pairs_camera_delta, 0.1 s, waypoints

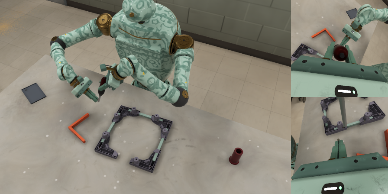R -270 12 1384, 71 67 23, -44 67 -60, 2. L -208 -56 1212, -68 37 63, 7 -83 56, 32. Base. Camera 1134, 0 -67 -74

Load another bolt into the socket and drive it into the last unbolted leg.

R: position x=-1 y=+0 z=+0 grip=-2 | L: position x=+3 y=-15 z=+19 rotation rx=-0.9 ry=+0.6 rz=+8.2 grip=-10 | base forward=+0 left=-1 turn_left=+0.0
